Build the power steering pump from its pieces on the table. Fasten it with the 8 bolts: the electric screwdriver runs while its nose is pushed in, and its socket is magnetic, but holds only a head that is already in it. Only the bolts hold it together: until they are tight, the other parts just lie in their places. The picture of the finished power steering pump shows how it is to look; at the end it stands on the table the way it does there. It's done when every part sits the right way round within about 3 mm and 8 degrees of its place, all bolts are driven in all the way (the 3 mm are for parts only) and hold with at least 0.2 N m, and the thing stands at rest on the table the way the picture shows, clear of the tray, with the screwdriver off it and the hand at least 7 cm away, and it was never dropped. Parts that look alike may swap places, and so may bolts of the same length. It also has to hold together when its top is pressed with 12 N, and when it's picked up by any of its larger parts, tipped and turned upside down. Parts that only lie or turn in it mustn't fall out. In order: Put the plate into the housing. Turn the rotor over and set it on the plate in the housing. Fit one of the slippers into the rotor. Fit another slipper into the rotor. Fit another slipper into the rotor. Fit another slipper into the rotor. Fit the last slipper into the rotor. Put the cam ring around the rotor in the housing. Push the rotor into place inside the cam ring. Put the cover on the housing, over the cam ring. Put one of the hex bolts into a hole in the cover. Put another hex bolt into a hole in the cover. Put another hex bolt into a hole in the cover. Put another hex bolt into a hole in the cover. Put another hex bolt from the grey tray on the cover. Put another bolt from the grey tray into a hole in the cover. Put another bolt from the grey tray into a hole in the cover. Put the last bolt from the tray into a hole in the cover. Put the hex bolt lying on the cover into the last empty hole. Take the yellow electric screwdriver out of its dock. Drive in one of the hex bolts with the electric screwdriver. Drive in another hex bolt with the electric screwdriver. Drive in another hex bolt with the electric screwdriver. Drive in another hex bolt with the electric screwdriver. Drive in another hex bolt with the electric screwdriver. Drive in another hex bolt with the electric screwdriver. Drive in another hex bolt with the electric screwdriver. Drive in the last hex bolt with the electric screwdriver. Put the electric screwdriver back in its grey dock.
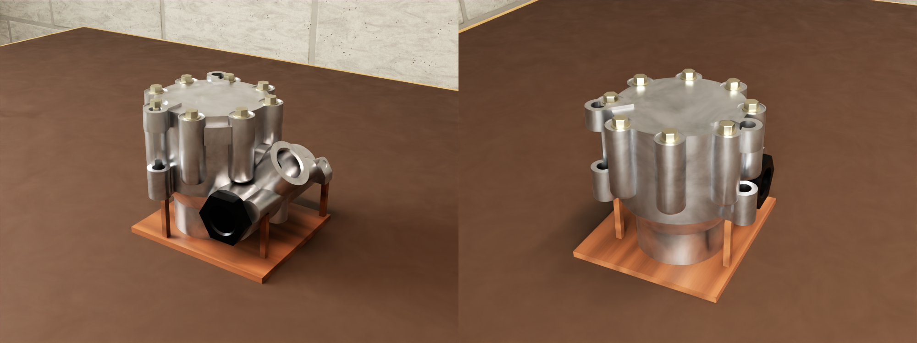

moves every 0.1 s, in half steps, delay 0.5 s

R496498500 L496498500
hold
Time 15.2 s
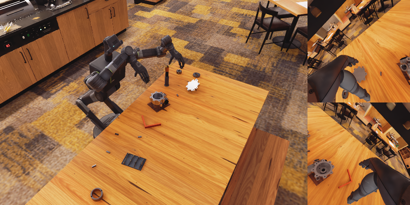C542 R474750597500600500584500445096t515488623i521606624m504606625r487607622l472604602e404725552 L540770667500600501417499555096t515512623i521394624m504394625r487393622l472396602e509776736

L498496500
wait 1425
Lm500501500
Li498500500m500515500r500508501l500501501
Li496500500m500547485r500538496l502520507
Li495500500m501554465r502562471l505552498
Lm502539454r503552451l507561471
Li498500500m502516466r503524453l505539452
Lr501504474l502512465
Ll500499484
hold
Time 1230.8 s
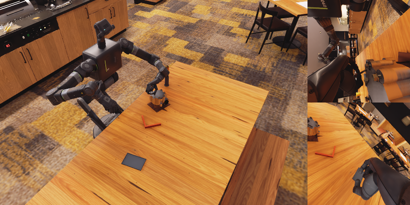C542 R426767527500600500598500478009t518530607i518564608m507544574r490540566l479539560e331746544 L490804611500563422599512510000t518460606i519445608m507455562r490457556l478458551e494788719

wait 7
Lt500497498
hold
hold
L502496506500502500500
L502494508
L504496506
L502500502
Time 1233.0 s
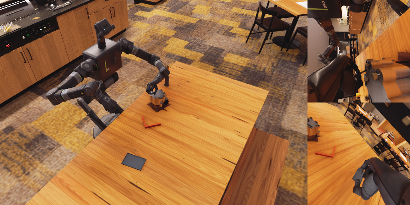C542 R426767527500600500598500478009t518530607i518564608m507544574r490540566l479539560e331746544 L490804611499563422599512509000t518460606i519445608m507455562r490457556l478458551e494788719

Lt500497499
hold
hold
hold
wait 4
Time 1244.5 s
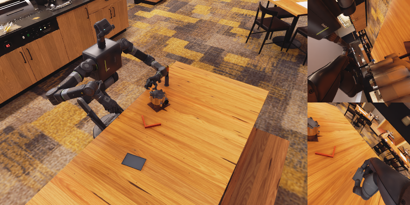C542 R426767527500600500598500478009t518530607i518564608m507544574r490540566l479539560e331746544 L489797620502522402599509504007t517469606i518437608m507457574r490460566l479461560e482798735

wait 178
L500496502
L502476504
L504450506500498500500
L509428514504492506500e521468519
L515416523507484512500
L518406535509478518500
L520400541511474523500
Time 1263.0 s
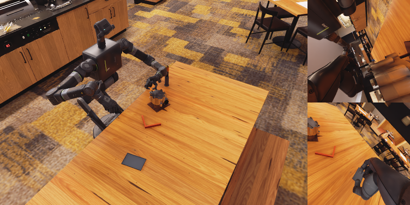C542 R426767527500600500598500478009t518530607i518564608m507544574r490540566l479539560e331746544 L489797620502521402599510504007t517469606i518437608m507457574r490460566l479461560e482798735

L522400545513470525500e517432559
L524402547513470525500
L524416547511470525500
L522432547511470525500
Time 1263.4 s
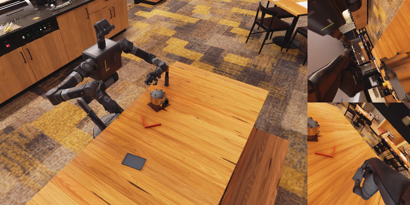C542 R426767527500600500598500478009t518530607i518564608m507544574r490540566l479539560e331746544 L491783623508525404598514512007t517469606i518437608m507457574r490460566l479461560e486791740

L524456545513470525500
L526470545513470525500
L528486543513470525500e479438557
L528494543513470523500
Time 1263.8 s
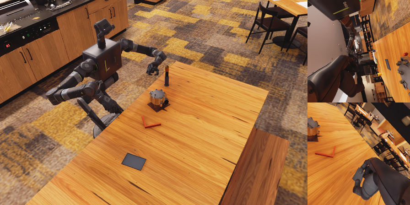C542 R426767527500600500598500478009t518530607i518564608m507544574r490540566l479539560e331746544 L496764631521536409591528532007t517469606i518437608m507457574r490460566l479461560e489777751

L528498543513470523500
L528496543513470525500
L526494541513470525500
L526494541513470523500
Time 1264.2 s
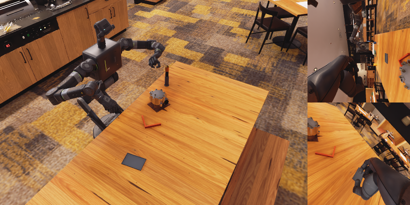C542 R426767527500600500598500478009t518530607i518564608m507544574r490540566l479539560e331746544 L501756641532548418576538552007t517469606i518437608m507457574r490460566l479461560e487765762

L526494541513470523500
L526496541513470525500
L528496541513470525500
L528496543513470525500
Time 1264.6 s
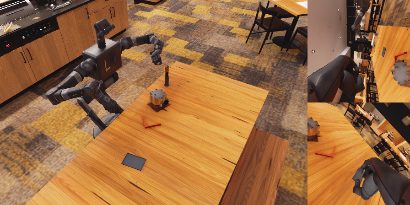C542 R426767527500600500598500478009t518530607i518564608m507544574r490540566l479539560e331746544 L506756649539561431557543570007t517469606i518437608m507457574r490460566l479461560e482754771

L528496543515470525500
L528498543515470525500
L528498541513470523500
L528500543513470523500
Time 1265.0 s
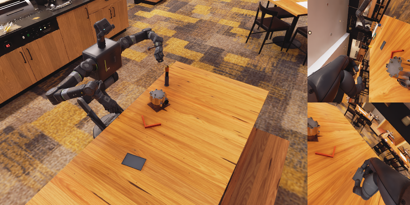C542 R426767527500600500598500478009t518530607i518564608m507544574r490540566l479539560e331746544 L511756658541573445534544583007t517469606i518437608m507457574r490460566l479461560e477747775

L528498543513470525500
L530498541515470525500
L532502540515470525500
L532506540513470525500
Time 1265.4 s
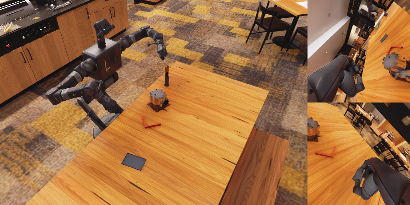C542 R426767527500600500598500478009t518530607i518564608m507544574r490540566l479539560e331746544 L516756667537584460509540591007t517469606i518437608m507457574r490460566l479461560e475744778

L532514542513470523500
L530522541515470523500
L530528541515470523500
L530530541515470525500
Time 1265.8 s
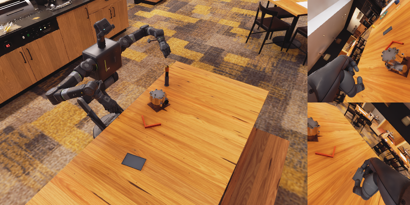C542 R426767527500600500598500478009t518530607i518564608m507544574r490540566l479539560e331746544 L521756676530592475485531594007t517469606i518437608m507457574r490460566l479461560e475744777

L530528539513474523500
L526526533511476519500
L521522527509480514500
L515516523507484512500
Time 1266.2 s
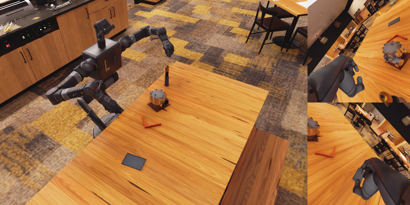C542 R426767527500600500598500478009t518530607i518564608m507544574r490540566l479539560e331746544 L527760684518598488461518590007t517469606i518437608m507457574r490460566l479461560e477745776

L509508514
hold
hold
hold
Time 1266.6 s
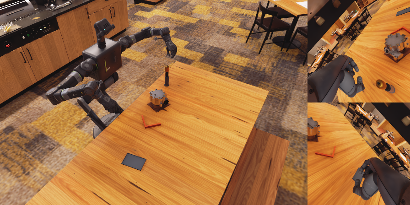C542 R426767527500600500598500478009t518530607i518564608m507544574r490540566l479539560e331746544 L532765692505600498444504583007t517469606i518437608m507457574r490460566l479461560e479747774

hold
hold
B500495500
B500484500
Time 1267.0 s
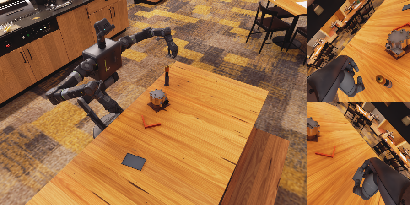C542 R426767527500600500598500478009t518530607i518564608m507544574r490540566l479539560e331746544 L534767695500600501440500580007t517469606i518437608m507457574r490460566l479461560e479747774

B500469500
B501456500
B501447500
B501443500
B501443500
B501447500
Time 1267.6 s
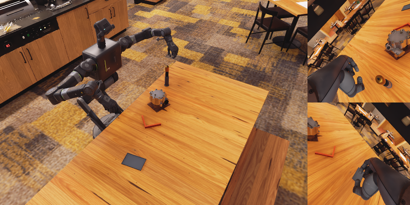C542 R425766525500600499598500479009t518530607i518564608m507544574r490540566l479539560e328746539 L532768693500600500440500580007t517469606i518437608m507457574r490460566l479461560e476747769

B500456500
B500469500
B500483500
hold
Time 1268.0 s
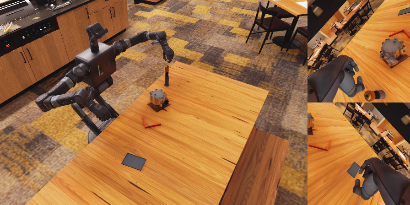C542 R412767504500600500598500478009t518530607i518564608m507544574r490540566l479539560e316746519 L519767671501600501440500580007t517469606i518437608m507457574r490460566l479461560e464747749

hold
hold
hold
hold
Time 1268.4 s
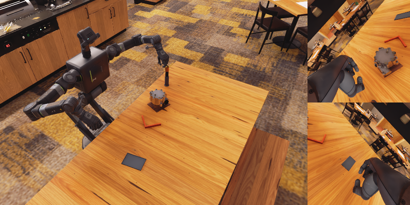C542 R403767490500600500598500478009t518530607i518564608m507544574r490540566l479539560e308746507 L510766657501600501440500580007t517469606i518437608m507457574r490460566l479461560e456747737

hold
hold
hold
hold
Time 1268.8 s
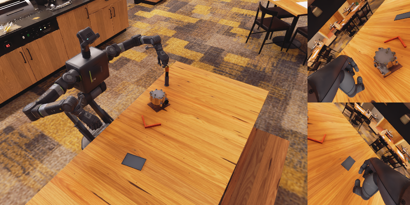C542 R404766491500600500598500479009t518530607i518564608m507544574r490540566l479539560e308746507 L511767659500600500440500580007t517469606i518437608m507457574r490460566l479461560e457747737

hold
hold
hold
hold
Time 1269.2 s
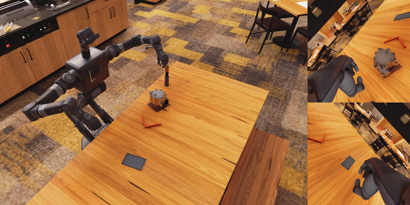C542 R403767490500600500598500478009t518530607i518564608m507544574r490540566l479539560e308746507 L511767658501600501440500580007t517469606i518437608m507457574r490460566l479461560e457747737

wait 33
L498502494500498500500t500499500
L495510478498488502500t500498499i500502499r500500499l500500499
L490522457496478506500t501496498i501505498m500500497r500500497l500500497
L485530441496470508500t501496498
L481536431496466508500m500500497r500500497l501500497
L477540425494462510500t499502502i499498502m500500499r500500499l501500500
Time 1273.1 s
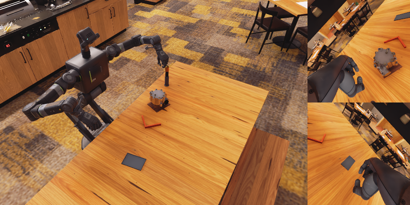C542 R403767490500600500598500478009t518530607i518564608m507544574r490540566l479539560e308746507 L511767658500600501440500580007t517469606i518437608m507457574r490460566l479461560e457747737

L478542423494460510500m500500502r500500502l500500502
L477542425494460510500
L479540425494460510500i500499500
L479540425494460510500m499500502r499500502l500500501
